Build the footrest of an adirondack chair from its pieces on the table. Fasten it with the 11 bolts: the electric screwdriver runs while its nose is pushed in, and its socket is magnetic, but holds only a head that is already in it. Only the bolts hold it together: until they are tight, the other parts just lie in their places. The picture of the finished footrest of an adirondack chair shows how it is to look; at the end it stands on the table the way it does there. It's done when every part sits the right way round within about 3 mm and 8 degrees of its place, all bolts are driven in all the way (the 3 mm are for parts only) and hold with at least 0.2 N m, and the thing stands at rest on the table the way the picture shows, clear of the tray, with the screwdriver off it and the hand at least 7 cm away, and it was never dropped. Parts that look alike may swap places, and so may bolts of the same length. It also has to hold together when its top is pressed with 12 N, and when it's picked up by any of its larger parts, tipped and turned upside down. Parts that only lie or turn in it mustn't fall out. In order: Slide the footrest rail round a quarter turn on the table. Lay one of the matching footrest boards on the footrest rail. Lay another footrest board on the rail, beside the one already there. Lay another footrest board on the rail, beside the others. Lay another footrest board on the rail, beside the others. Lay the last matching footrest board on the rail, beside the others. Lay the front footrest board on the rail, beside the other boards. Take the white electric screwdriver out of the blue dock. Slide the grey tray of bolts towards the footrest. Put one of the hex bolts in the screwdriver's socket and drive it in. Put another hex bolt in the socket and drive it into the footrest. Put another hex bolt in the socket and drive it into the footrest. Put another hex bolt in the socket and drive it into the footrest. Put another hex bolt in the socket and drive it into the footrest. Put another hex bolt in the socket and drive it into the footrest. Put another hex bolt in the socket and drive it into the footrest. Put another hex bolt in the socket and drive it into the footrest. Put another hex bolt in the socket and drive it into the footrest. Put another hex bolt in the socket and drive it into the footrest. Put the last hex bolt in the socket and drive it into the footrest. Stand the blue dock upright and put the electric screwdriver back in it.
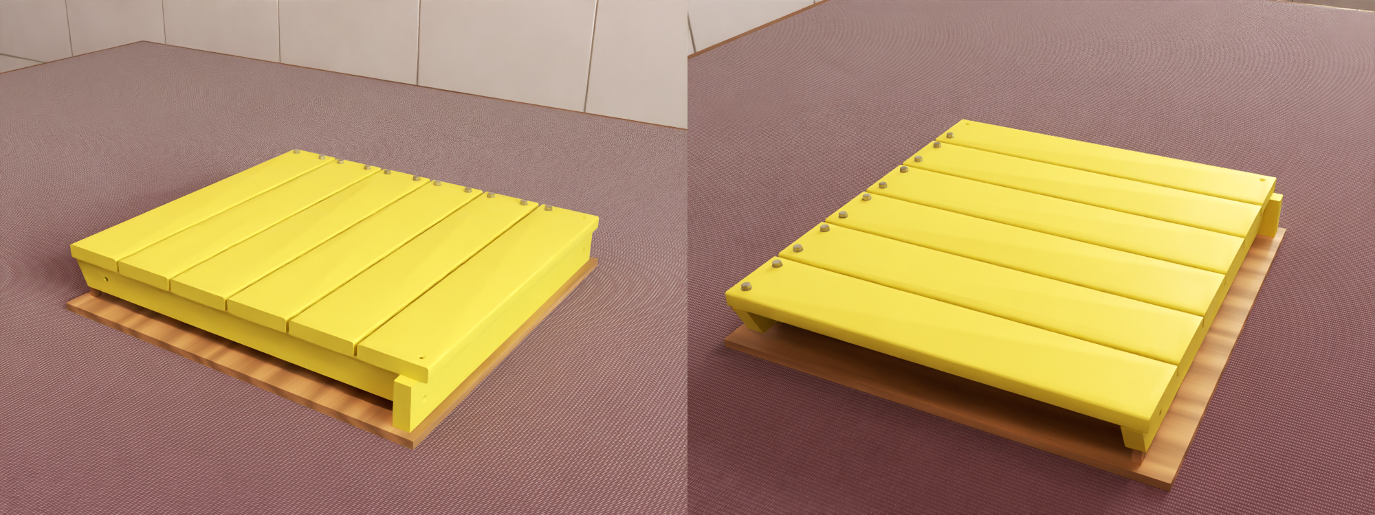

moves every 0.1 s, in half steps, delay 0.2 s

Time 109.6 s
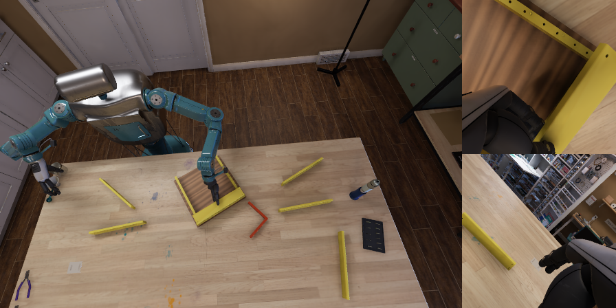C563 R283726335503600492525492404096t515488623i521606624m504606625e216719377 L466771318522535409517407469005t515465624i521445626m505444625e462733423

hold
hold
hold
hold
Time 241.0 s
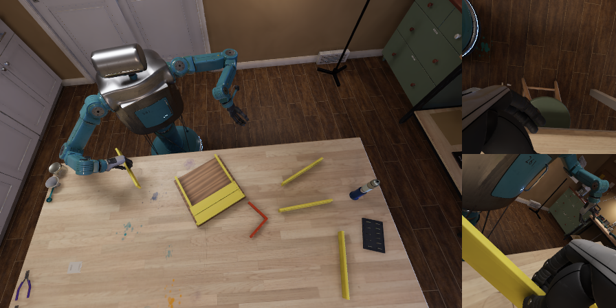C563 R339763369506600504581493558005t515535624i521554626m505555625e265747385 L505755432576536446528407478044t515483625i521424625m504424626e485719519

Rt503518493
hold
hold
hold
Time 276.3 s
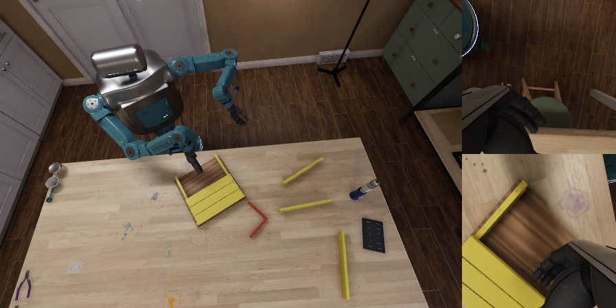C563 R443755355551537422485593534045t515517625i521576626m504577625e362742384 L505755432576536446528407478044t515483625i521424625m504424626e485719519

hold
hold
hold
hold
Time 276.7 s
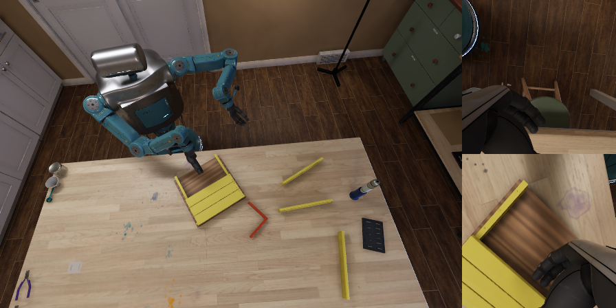C563 R443755355551536422485593533045t515517625i521576626m504577625e363745389 L505755432576536446528407478044t515483625i521424625m504424626e485719519

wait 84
B501501500
B505507499
B512516497
B520526496
B526535495
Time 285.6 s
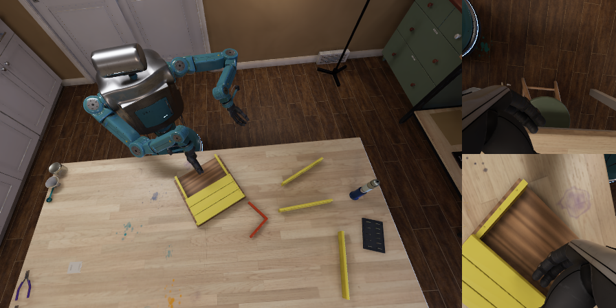C563 R445755355551536422486593533045t515517625i521576626m504577625e367745389 L507755432576536446528407478044t515483625i521424625m504424626e489718518

B531542493
B535547492
B538549492
B538550492
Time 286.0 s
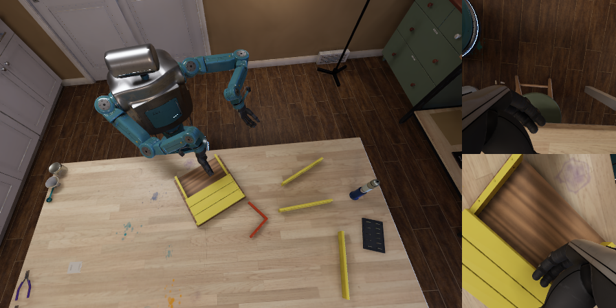C563 R463755351549536421486593533045t515517625i521576626m504577625e387745387 L526755428575536444528407477044t515483625i521424625m504424626e511719513

B537549492
B534546492
B530540493
R498500500 B525533494
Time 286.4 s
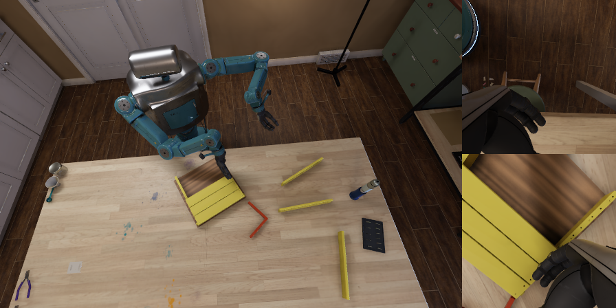C563 R487755346547536419487593534045t515517625i521576626m504577625e411745383 L552755421574536443527407476044t515483625i521424625m504424626e539719507

B519524496
B511515498
hold
hold
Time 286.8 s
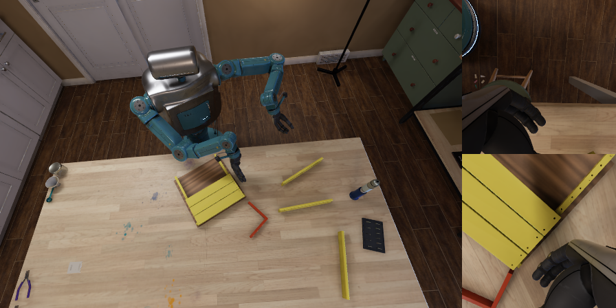C563 R502755342546536419487593534045t515517625i521576626m504577625e424745381 L568755416573536441527407476044t515483625i521424625m504424626e553719503

hold
hold
hold
hold
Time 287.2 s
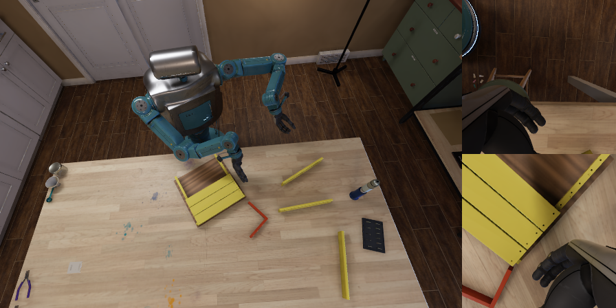C563 R501755342546536419487593534045t515517625i521576626m504577625e424745381 L568755416573536441527407476044t515483625i521424625m504424626e553718503

hold
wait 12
E507499
E529495
E562490
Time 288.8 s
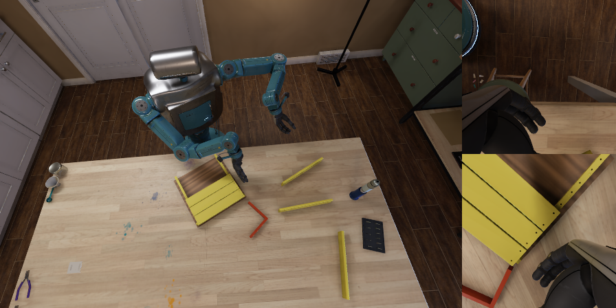C563 R502755343546536419487593534045t515517625i521576626m504577625e424745381 L568755416573536441527407476044t515483625i521424625m504424626e553719503

E594486
E612483
E613483
E594485
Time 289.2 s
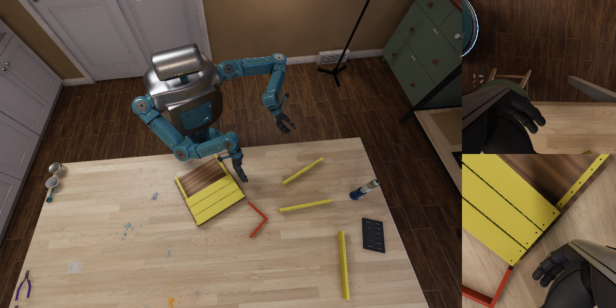C563 R502755343546536419487593534045t515517625i521576626m504577625e424745381 L568755416573536441527407476044t515483625i521424625m504424626e553719503

E560491
hold
hold
hold
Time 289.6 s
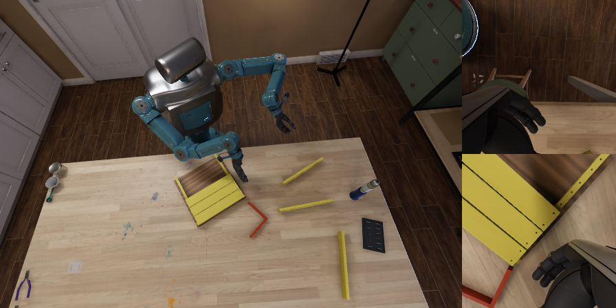C563 R502755343546536419487593534045t515517625i521576626m504577625e424745381 L568755416573536441527407476044t515483625i521424625m504424626e553719503

hold
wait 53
Lt500496500i500503500m500503500
L500500497499498501500t500493500i500505500m500506500
L502500496497494503500i500505500
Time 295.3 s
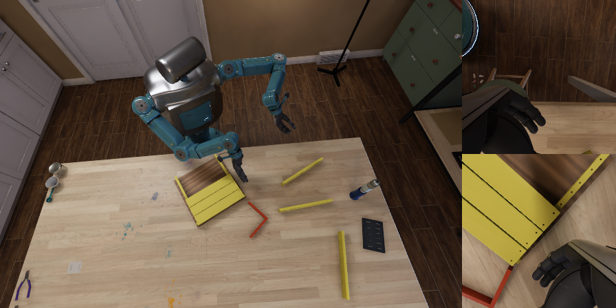C563 R502755343546536419487593534045t515517625i521576626m504577625e424745381 L568755416573536441527407476043t515482625i521424625m504424626e553719503

L503498492494488505500t500495500i500505500m500505500
L503498486493484510500t500497499i500502499m500502499
L502500482490478512500t501491498i500506499m500503499
L502502479487474515500t501486496i500509498m500505498
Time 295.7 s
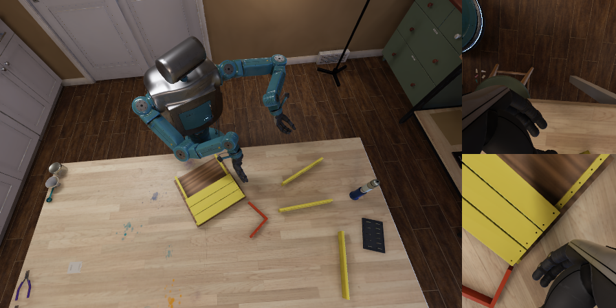C563 R502755343546536419487593534045t515517625i521576626m504577625e424745381 L569755414575537446532407482029t515475624i521430625m504431625e554720501

L504500475485472517500t501485496i499510498m500506499
L505498473485472517500t499507502i500497501m500499501
L505498473485470517500
L505500473485470517500
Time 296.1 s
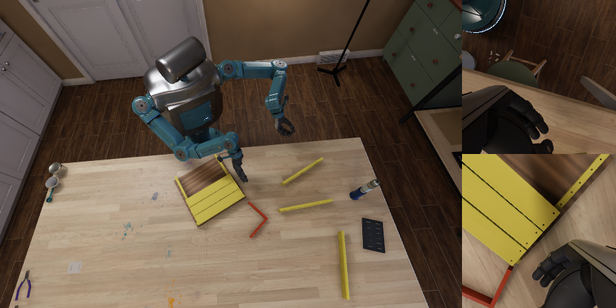C563 R502755343546536419487593534045t515517625i521576626m504577625e424745381 L570755410580541457545411499011t516463622i521438624m504435624e554724494

L505500473485470517500
L505498473484470515500
L505498473484470515500
L506500475485472517500
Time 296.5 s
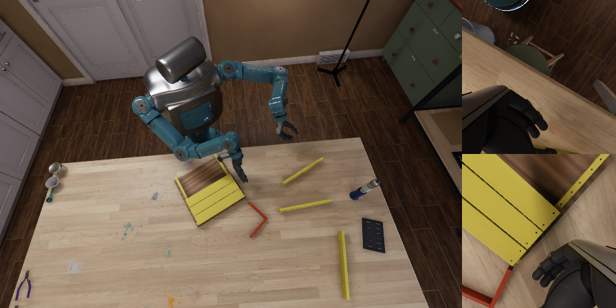C563 R502755343546536419487593534045t515517625i521576626m504577625e424745381 L571755405583547471554418519027t515474624i521432625m504432625e554728487

L506500475485472517500
L505500476485470517500
L506500478485470517500
L508500476485470517500
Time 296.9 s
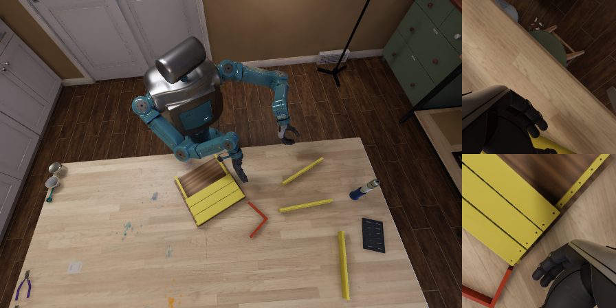C563 R502755343546536419487593534045t515517625i521576626m504577625e424745381 L572755400582555483557428539027t515475624i521432625m504432625e553730481

L508498473484470515500
L508498473484470515500
L508498476484472518500
L508496476484472518500
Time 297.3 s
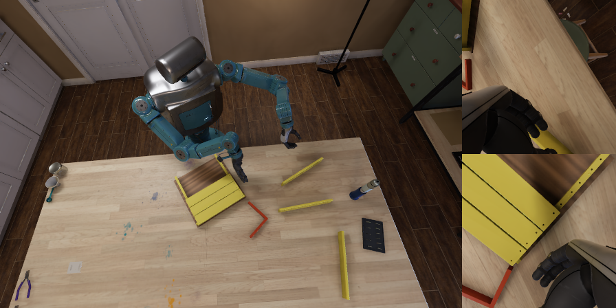C563 R502755342546536419487593534045t515517625i521576626m504577625e424745381 L574756395577563494554440559027t515475624i521432625m504432625e552732475

L508498476484470515500
L506498475484470515500
L508498476485472517500
L508498476485472517500
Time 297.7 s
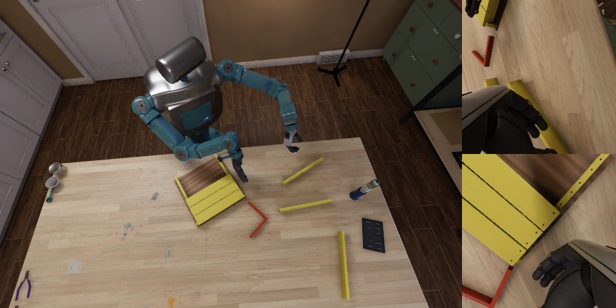C563 R502755342546536419487593534045t515517625i521576626m504577625e424745381 L575755390569572502546454576027t515475624i521432625m504432625e551734471

L508500476485470517500
L508500476485470517500
L509500478485470517500
L509498478484470515500
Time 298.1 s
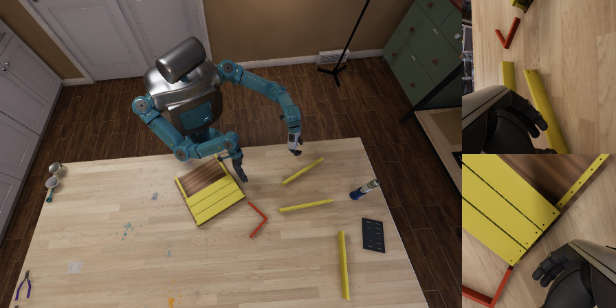C563 R502755343546536419487593534045t515517625i521576626m504577625e424745381 L576756385558581508533468589027t515475624i521432625m504432625e549735466

L508498476484472515500
L508498476484472515500
L509498478485470517500
L508500479485470517500
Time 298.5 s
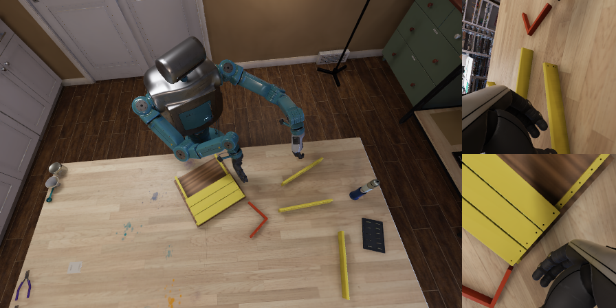C563 R502755343546536419487593534045t515517625i521576626m504577625e424745381 L578756381546588510516481597027t515475624i521432625m504432625e548736462

L509500478485470517500
L511500479484470515500
L509498478484472515500
L509500478485472517500
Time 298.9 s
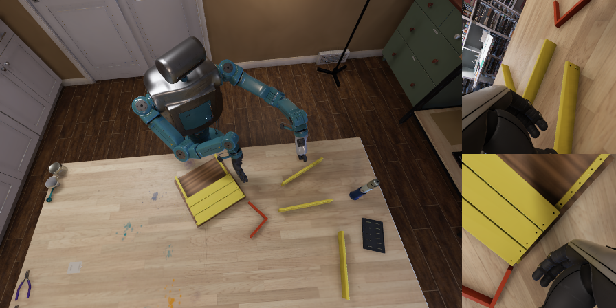C563 R502755342546536419487593534045t515517625i521576626m504577625e424745381 L579756376532594509496492600027t515475624i521432625m504432625e546736458

L509500478485470517500
L508502479485470517500
L508500479484470515500
L509500478484470515500
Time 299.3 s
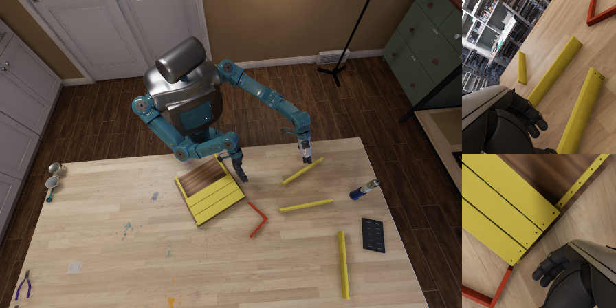C563 R502755342546536419487593534045t515517625i521576626m504577625e424745381 L580756371519598504475501597027t515475624i521432625m504432625e544737454

L509506480487472515500
L509512483488476514500
L509524486490482510500
L506534489491486508500
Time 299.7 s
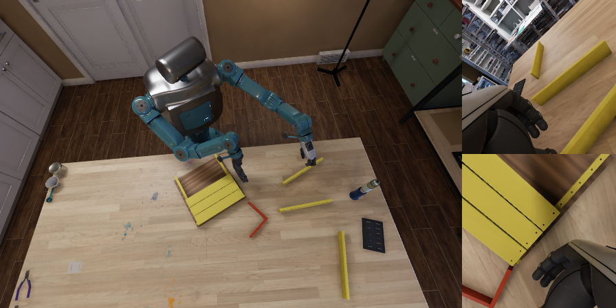C563 R502755342546536419487593534045t515517625i521576626m504577625e424745381 L582757367508600497456506589027t515475624i521432625m504432625e543738451

L503538492
L503536494499496501500
L501530499
L500522500
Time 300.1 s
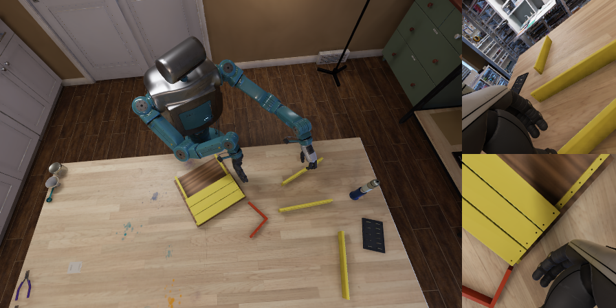C563 R502755342546536419487593534045t515517625i521576626m504577625e424745381 L583765365504600493449508586027t515475624i521432625m504432625e541741451

L500510497
hold
L500500500
hold
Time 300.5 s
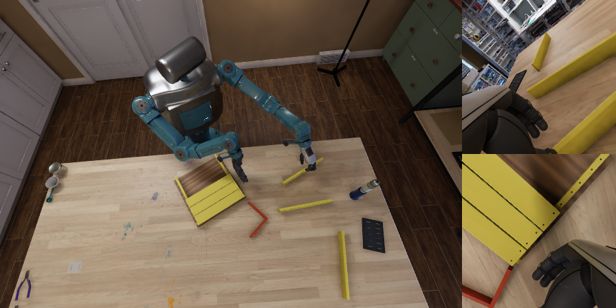C563 R502755342546536419487593534045t515517625i521576626m504577625e424745381 L583767364504600493449508586027t515475624i521432625m504432625e540742451

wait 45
L500502500
L500508497
L500516497
L500526494497498500500
L500532494
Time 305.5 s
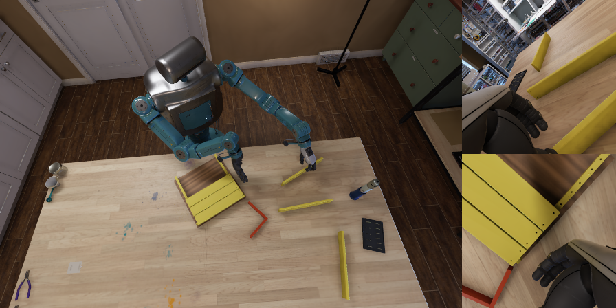C563 R502755343546536419487593534045t515517625i521576626m504577625e424745381 L583768364504600493449508586027t515475624i521432625m504432625e540742451

L500536494
L500534494
L502530496
L500522497
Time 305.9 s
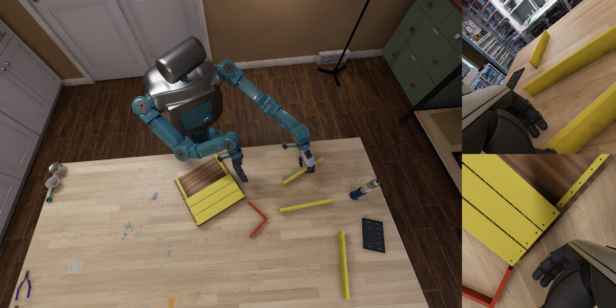C563 R502755343546536419487593534045t515517625i521576626m504577625e424745381 L583775363504600492448509585027t515475624i521432625m504432625e538745451

L499514499
L499508499
hold
hold
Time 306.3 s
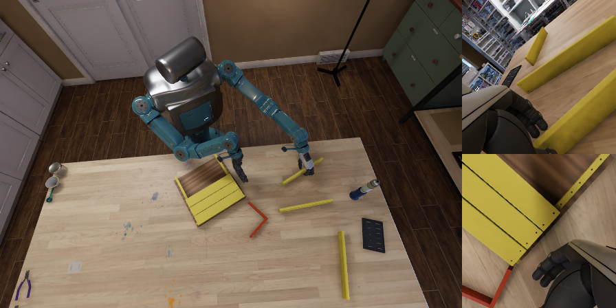C563 R502755343546536419487593534045t515517625i521576626m504577625e424745381 L583779362504600492448509585027t515475624i521432625m504432625e538746451

Lt500496500i500502500m500502500
Lt500494500i500504500m500505500
Lt500494500i500504500m500505500
Lt500495500i500504500m500505500
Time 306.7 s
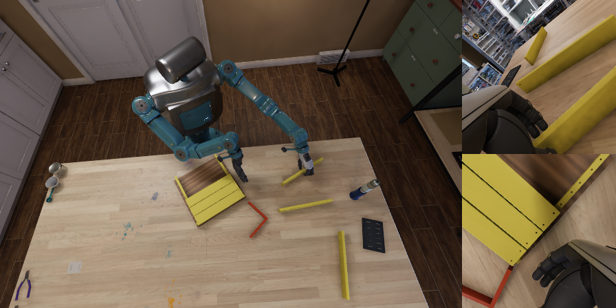C563 R502755343546536419487593534045t515517625i521576626m504577625e424745381 L583779362504600492448509585022t515472625i521434625m504434625e538746451

Lt500495500i500504500m500505500
Lt500495500i500505500m500505500
Lt500495500i500505500m500505500
Li500505500m500505500
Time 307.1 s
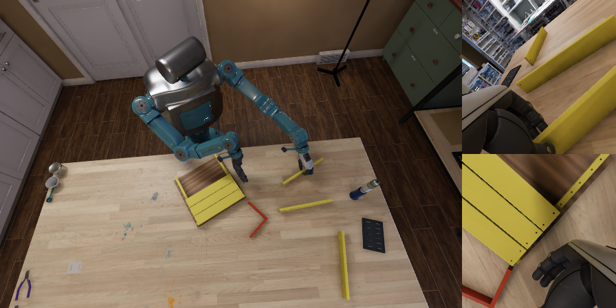C563 R502755343546536419487593534045t515517625i521576626m504577625e424745381 L583779362504600492448509585009t515465625i521440625m504441626e538746451

Lt500500499i500505500m500500499
Lt501492498i500503499m500502499
Lt502484495i499506497m501504498
Lt502478492i499510495m501507497
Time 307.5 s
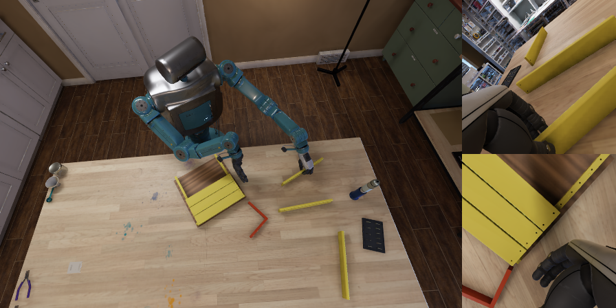C563 R502755342546536419487593534045t515517625i521576626m504577625e424745381 L583779362504600492448509585007t515465625i521443626m504442626e538746451

Lt502481493
Li499511496m500508497
hold
hold
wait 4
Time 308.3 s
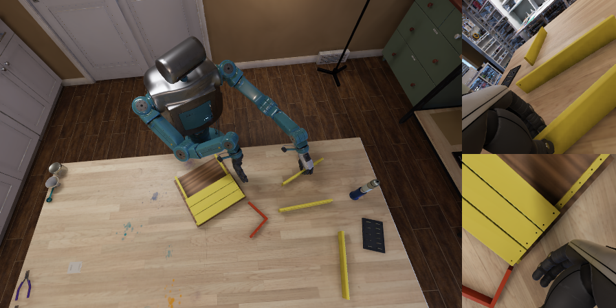C563 R502755343546536419487593534045t515517625i521576626m504577625e424745381 L583779362504600492448509585005t515463624i520443625m504442626e538746451

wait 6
L500498500
L500492500
L500480500
L500466500t501481493
R497500500t501506500i500494500m500495500 L499454499500502500500
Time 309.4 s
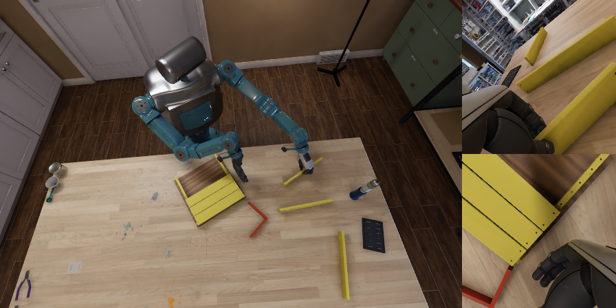C563 R502755342546536419487593534045t515517625i521576626m504577625e424745381 L583778362504600492448509585005t515463624i520442625m504443626e538745451

R493500501497498497500 L494444500
R486502502497496494500t500506500i500494500m500495500e475512485 L486440500499506501500
R479502504495492491500t500501500i500498500m500499500 L474446502497512503500
R472504505492490488500t500506499i500496499m500498500e448526474 L462456500494518503500
